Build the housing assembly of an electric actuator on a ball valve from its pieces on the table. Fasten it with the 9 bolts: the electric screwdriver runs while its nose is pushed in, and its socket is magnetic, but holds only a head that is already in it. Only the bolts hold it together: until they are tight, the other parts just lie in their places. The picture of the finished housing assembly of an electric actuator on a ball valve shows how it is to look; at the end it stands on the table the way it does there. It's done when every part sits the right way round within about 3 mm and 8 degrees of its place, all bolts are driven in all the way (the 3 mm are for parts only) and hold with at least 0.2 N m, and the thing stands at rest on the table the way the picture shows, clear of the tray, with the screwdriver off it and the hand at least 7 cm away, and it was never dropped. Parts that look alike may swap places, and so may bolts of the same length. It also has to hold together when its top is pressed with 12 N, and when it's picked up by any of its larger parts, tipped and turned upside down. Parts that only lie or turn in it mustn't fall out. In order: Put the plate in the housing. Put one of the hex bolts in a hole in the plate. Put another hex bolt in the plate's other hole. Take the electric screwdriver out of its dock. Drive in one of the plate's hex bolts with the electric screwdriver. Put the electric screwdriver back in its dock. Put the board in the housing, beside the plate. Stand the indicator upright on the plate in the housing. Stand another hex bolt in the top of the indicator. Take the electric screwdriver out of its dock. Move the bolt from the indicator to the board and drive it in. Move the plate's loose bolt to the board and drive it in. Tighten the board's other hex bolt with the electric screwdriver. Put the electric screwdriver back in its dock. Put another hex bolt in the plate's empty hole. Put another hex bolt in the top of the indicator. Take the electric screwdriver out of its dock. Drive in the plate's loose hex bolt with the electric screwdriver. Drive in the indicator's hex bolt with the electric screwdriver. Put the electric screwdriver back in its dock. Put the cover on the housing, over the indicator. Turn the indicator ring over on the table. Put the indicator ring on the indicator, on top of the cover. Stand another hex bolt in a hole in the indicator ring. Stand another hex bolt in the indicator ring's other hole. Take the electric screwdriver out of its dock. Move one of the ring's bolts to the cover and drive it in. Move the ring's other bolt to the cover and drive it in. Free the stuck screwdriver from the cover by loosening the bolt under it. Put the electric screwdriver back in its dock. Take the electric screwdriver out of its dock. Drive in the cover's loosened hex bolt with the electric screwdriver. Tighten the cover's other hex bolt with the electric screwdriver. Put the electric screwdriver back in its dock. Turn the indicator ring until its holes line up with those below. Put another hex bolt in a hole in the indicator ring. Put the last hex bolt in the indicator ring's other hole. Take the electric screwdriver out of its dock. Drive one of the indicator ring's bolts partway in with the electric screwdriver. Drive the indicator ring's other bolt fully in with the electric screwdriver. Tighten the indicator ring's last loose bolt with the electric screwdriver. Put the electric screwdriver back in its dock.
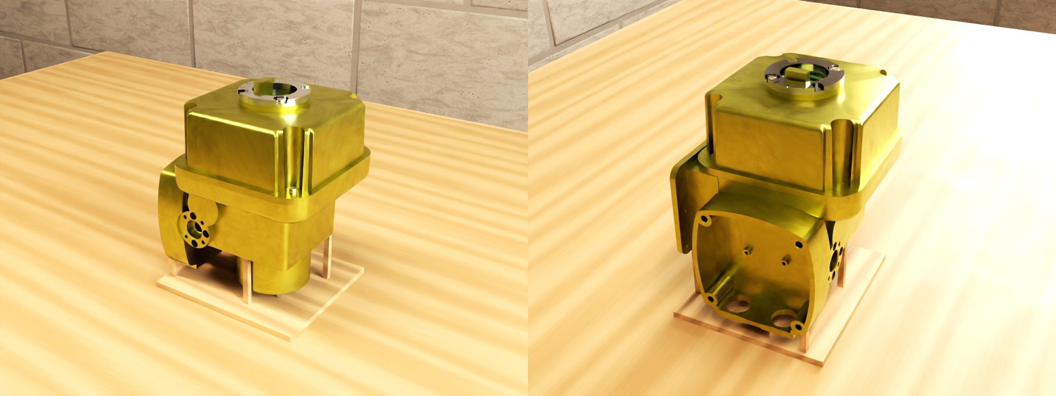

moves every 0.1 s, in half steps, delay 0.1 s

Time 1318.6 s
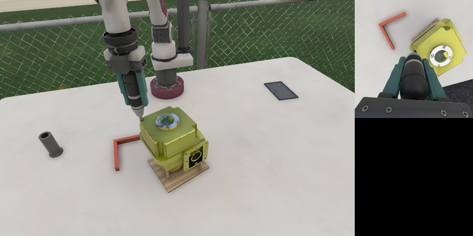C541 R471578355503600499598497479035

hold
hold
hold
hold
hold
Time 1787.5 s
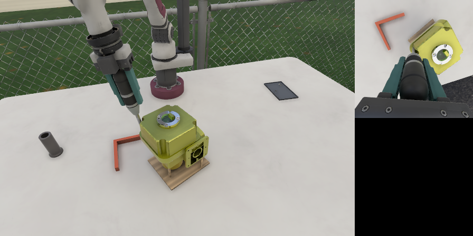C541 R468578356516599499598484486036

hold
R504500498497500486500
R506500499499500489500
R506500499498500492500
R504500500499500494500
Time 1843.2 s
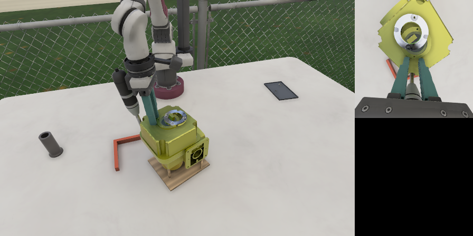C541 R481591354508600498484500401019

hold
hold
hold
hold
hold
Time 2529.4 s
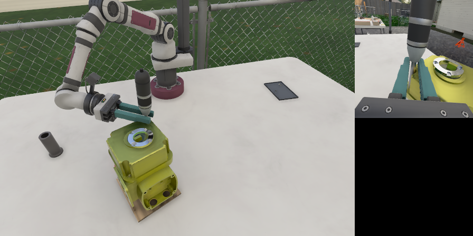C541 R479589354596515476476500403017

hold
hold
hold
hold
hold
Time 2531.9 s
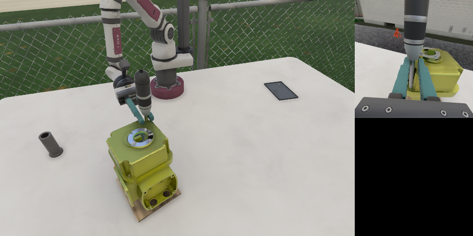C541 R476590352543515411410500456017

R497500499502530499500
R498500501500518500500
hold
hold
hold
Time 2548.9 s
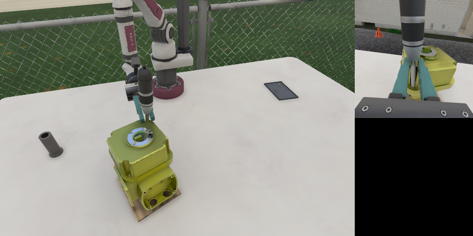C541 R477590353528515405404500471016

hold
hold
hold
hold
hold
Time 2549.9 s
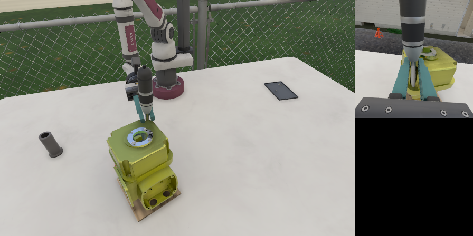C541 R477590353529515405404500471016

hold
hold
R502500499
hold
hold
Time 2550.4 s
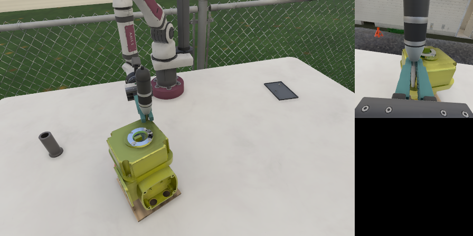C541 R477590352529515405404499471010

hold
hold
hold
hold
hold
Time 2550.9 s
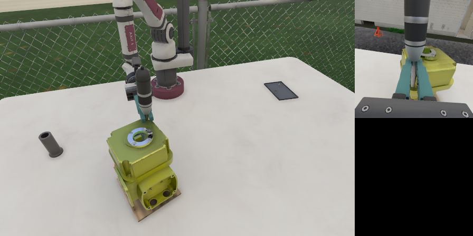C541 R477590352528515405404498471010

hold
R505500502503492496500
R506500503503486496500
R506500503500480496500
R506500503500478496500
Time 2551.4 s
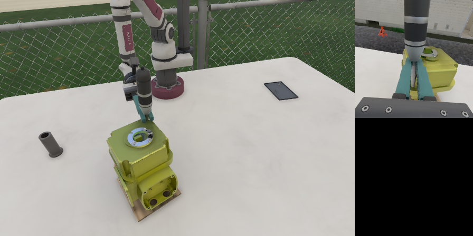C541 R477590353536515408407498463010

R505500502502480495500
R505500502503480496500
R508500502501480497500
R508500502501480497500
R506500503502480495500
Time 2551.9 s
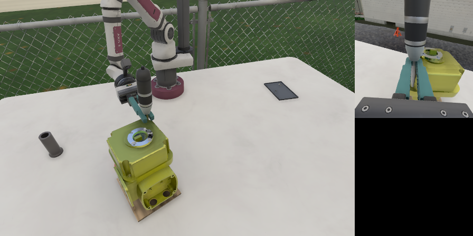C541 R478590353552516416415498447010

R506500503502478495500
R506500503500478496500
R506500503501480497500
R506500503503480496500
R506500503503480496500
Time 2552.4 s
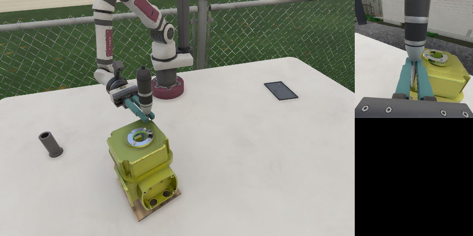C541 R478590353567516427426498432010

R505500502503480496500
R506500503503480496500
R506500503503480496500
R505500504503480496500
R505500504503478496500
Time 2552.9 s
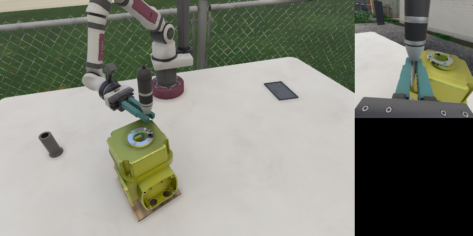C541 R479590354579516440440498420010

R505500504503480496500
R505500504503480496500
R505500504503480496500
R505500504503480496500
R505500504504480498500
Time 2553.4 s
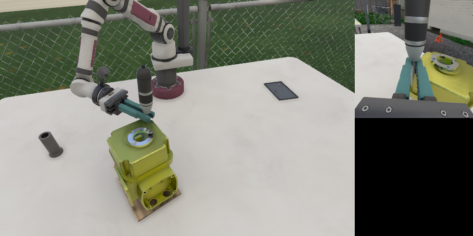C541 R479590355588515456455498411010

R505500504504480498500
R505498504504480498500
R505498504504480498500
R506498503504480498500
R505498502504486495500
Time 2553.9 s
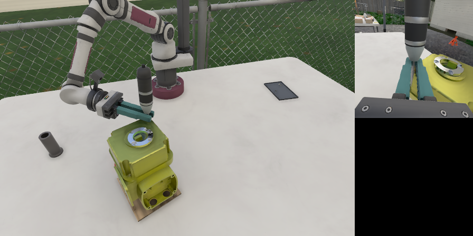C541 R480590356595516472472498404010

hold
hold
R504500503504500498500
hold
hold
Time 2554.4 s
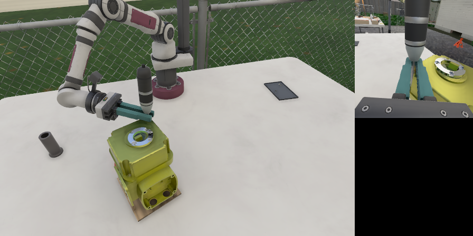C541 R480590356595515474474498403010

hold
hold
hold
R503500501504500498514
R503500501504498498507
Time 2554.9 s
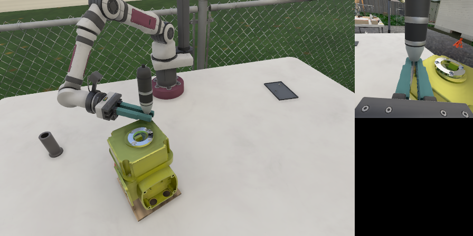C541 R480590356595515474474498403014

hold
hold
R500500500502502499500
R499500498502512499500
R498500496500524500500
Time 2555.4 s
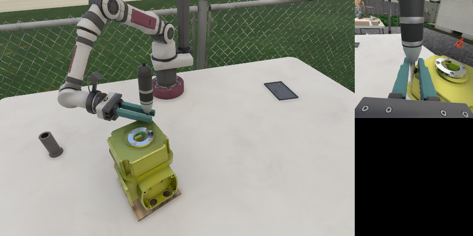C541 R480590356595514472472500404017

R498500496500532500500
R497500495500536500500
R497500495501536502500
R497500495501534502500
R497498495500534500500
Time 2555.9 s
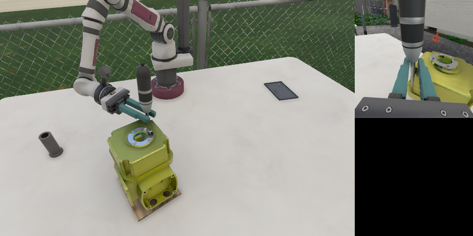C541 R479590354581515444443500418017

R498498496500534500500
R496500497500534500500
R496502497500534500500
R496502497500534500500
R496500497500534500500
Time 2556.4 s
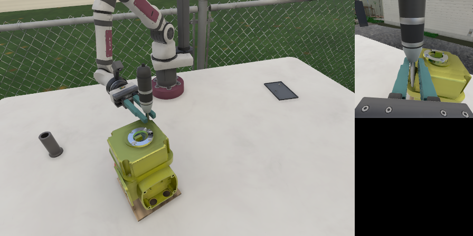C541 R478590354560515421420500440017

R496500497500534500500
R496500497500534500500
R496500497500534500500
R495500498500534500500
R496500500500524500500
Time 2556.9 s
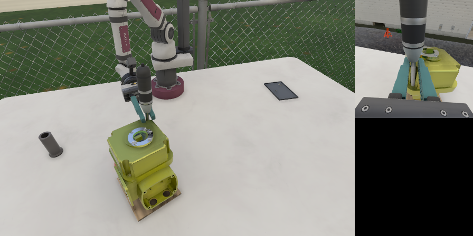C541 R477590353533515407406500467017

hold
hold
hold
hold
hold
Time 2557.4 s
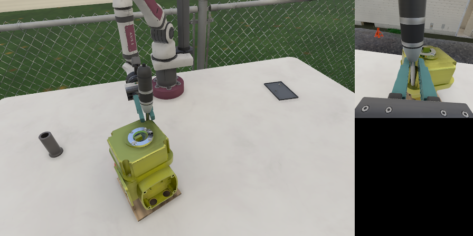C541 R477590353528515405404500471017

hold
hold
hold
hold
hold
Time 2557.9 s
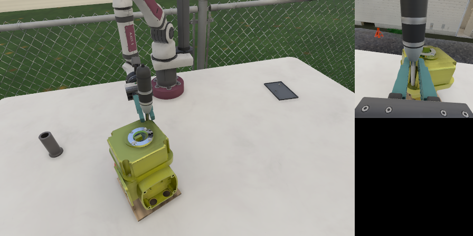C541 R477590353528515405404500471017

R503498501
R505498502500500500483
hold
hold
hold
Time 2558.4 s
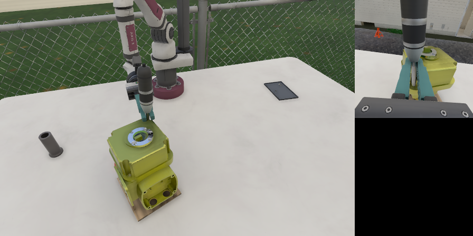C541 R477589353528515405404499472010

hold
hold
hold
hold
hold
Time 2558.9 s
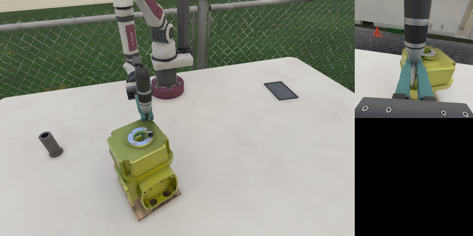C541 R477589353527515405404498472010

hold
hold
hold
R506500503503494496500
R506500503503486496500
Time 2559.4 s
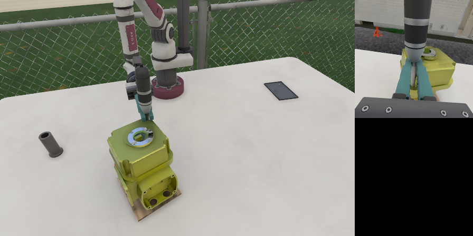C541 R477589353529515405404498471010

R506500503502480495500
R506500503502478495500
R506500503503478496500
R506500503501480497500
R505500504501480497500
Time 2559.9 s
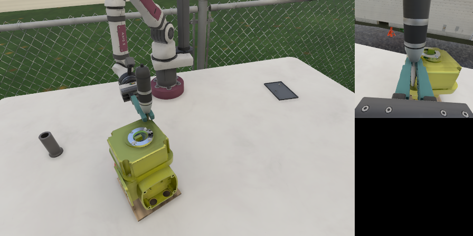C541 R478589354545515412411498454010

R505500504503480496500
R505502504503480496500
R506502506503480496500
R506502506503480496500
R505502504503480496500
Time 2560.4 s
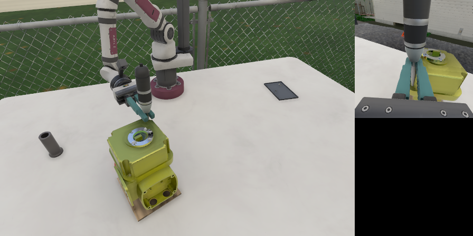C541 R478589354560515422421498439010

R505500504503480496500
R505500504503480496500
R505500504503480496500
R506500506503478496500
R505500504503480496500
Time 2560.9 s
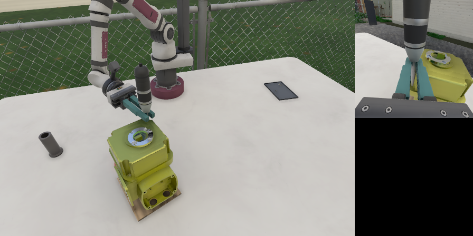C541 R479589355574515434433498425010

R505500504505480497500
R506500503505480497500
R505500504503480496500
R505500504503480496500
R505500504503478496500
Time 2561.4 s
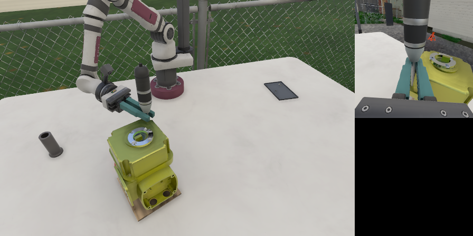C541 R479589355584515448448498415010

R505500504504480498500
R505500504505480497500
R505500504505480497500
R506500506503480496500
R505500504503480496500
